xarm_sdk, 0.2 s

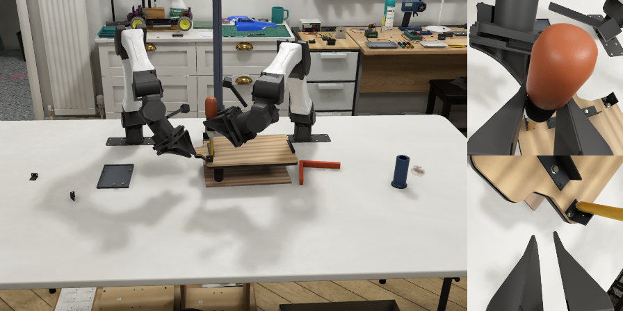R 377 -91 105, 21 56 -80, 34 73 60, 17. L 391 -37 214, -31 -83 -46, -94 34 0, 29. Camera 1876 -40 835, -90 5 -44, 5 100 0
right.set_servo_cartesian([377.5, -91.4, 104.5, 143.3, -1.9, 156.6])
right.set_gripper_position(198)
left.set_servo_cartesian([390.9, -36.9, 214.3, -179.7, -62.6, -110.4])
left.set_gripper_position(332)

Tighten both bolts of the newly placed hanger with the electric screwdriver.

right.set_servo_cartesian([377.5, -91.4, 104.5, 143.3, -2.0, 156.6])
right.set_gripper_position(205)
left.set_servo_cartesian([390.8, -37.1, 215.2, -179.8, -63.0, -110.4])
left.set_gripper_position(218)
